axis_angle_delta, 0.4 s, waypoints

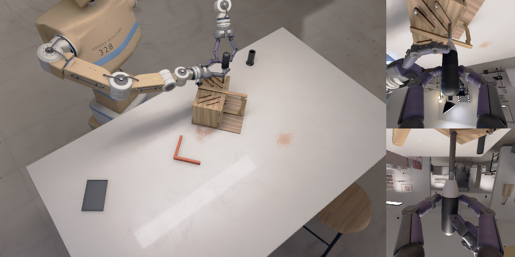R 568 210 1041, 49 85 -19, -86 50 0, 36, tips 0 -27 146, 0 25 146. L 568 218 1077, 42 -49 -77, 75 66 -2, 28, tips 0 22 145, 0 -23 146. Base. Camera 996 -780 2135, -28 47 -84, 85 52 0

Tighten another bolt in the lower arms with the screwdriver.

right position: 0.0 0.0 0.0; rotation: 0.52 0.76 -0.39 0.5; gripper: 5.1; thumb: 0.0 -0.6 0.0; index: 0.0 0.8 0.0
left position: 0.0 0.0 -0.1; rotation: 0.90 -0.29 0.33 0.4; gripper: 1.3; thumb: 0.0 -2.7 -1.2; index: 0.0 4.1 -2.2
base: 0.0 -0.1 0.0
